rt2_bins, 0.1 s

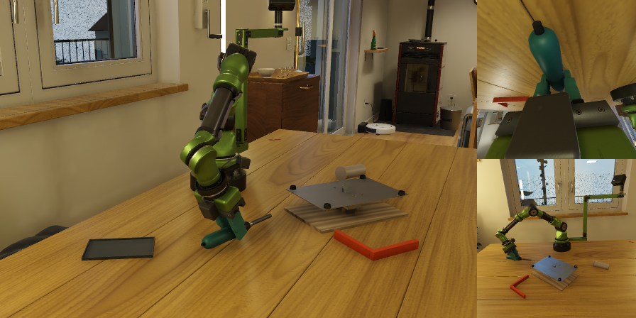R 235 -357 798, 13 47 -88, -97 26 0, 30. Camera 716 -1305 1244, -43 87 -26, 90 45 1

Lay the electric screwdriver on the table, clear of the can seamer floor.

0 128 127 125 128 128 128 253
